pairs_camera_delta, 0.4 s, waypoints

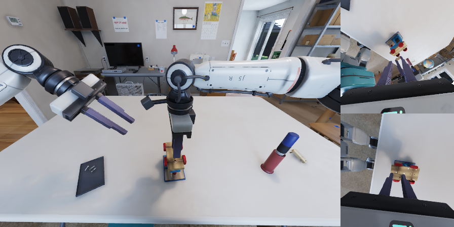R 20 128 400, -2 84 54, -10 -54 84, 29. L -139 38 360, 71 60 37, 32 -75 59, 33. Base. Camera 492, 0 -84 -54

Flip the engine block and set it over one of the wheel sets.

R: position x=-1 y=+22 z=+12 rotation rx=+0.1 ry=-0.2 rz=-1.3 grip=-10 | L: position x=+0 y=+0 z=+0 | base forward=+0 left=+0 turn_left=+0.0
